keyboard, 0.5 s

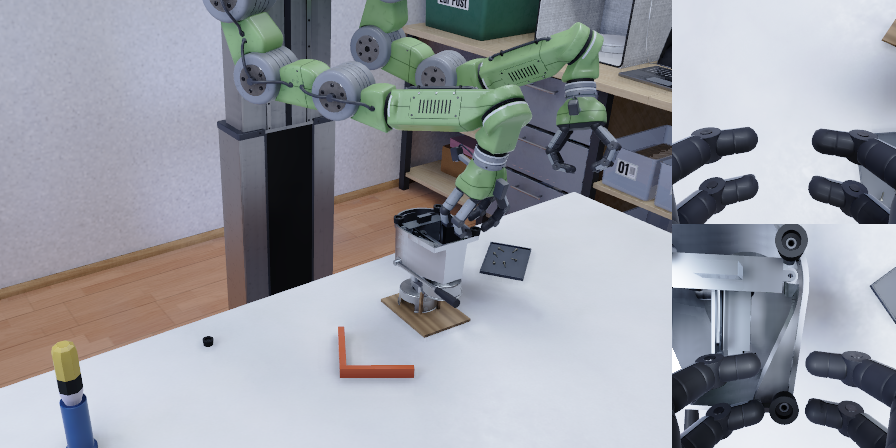R 261 640 1257, -12 98 16, 82 0 57, 28, tips 18 -22 130, 18 22 130, -18 22 130, -18 -22 131. L 499 568 1363, 5 89 -44, -86 26 43, 34, tips 18 25 131, 18 -25 130, -18 -25 130, -18 25 130. Base. Camera 1597, 1 45 89, 100 -1 0

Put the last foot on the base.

R> a22 r32 s20 k1 e3 l2 z6 thumb 0 -3 0 index 0 3 0 middle 0 3 0 ring 0 -3 0
